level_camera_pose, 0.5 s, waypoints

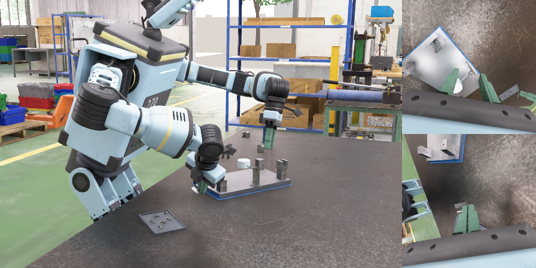R 3 459 1270, -10 83 55, 72 44 -54, 1. L 239 398 1541, -14 96 -23, -33 -26 -91, 45. Base. Camera 558, 0 22 97, 100 0 0
R501615568490583555572544446001 L560600635486596477467474409045 B500500500

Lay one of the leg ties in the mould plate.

R517609594488566575538572443000 L541592627504593463415483449045
